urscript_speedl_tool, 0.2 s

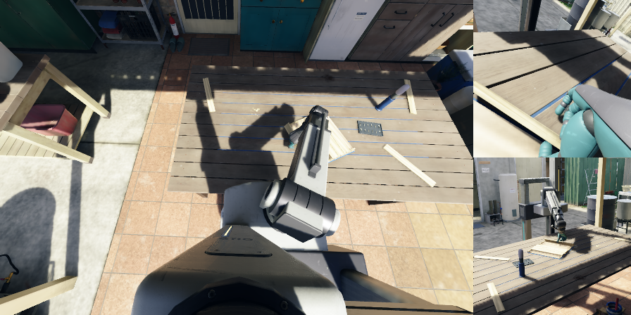R 369 871 414, 26 96 -12, -90 19 -39, 25, tips 16 17 107, 16 78 105, 6 36 87, -9 32 78, -18 33 70. Base. Camera 884, 0 93 36, 100 0 0

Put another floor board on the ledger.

speedl(in_tool([0.002, 0.026, -0.026, 0.18, 0.01, 0.04]), a=5)
rq_move(187)
set_thumb([0.000, 0.000, 0.000])
set_index([0.000, 0.000, 0.000])
set_middle([0.000, 0.000, 0.000])
set_ring([0.000, 0.000, 0.000])
set_little([0.000, 0.000, 0.000])
set_base([0.000, 0.000, 0.00])
